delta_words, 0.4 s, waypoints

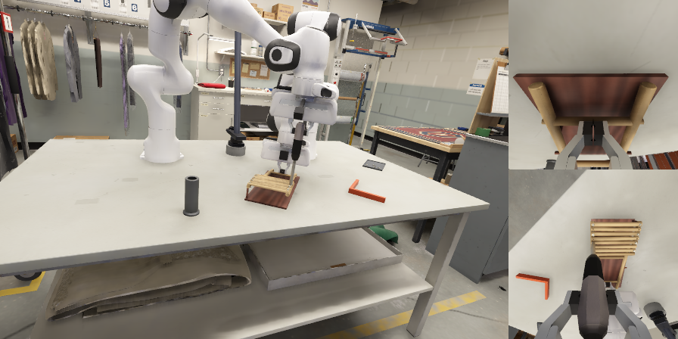R 158 159 845, -1 100 2, -96 -1 29, 27. L 154 369 1059, -7 97 -23, 96 0 -29, 2. Camera 406, 3 33 94, 100 -10 0

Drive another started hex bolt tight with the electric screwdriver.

R left 2 up 2 tipaway 0 close 27 L right 1 down 6 tipaway 1 open 4
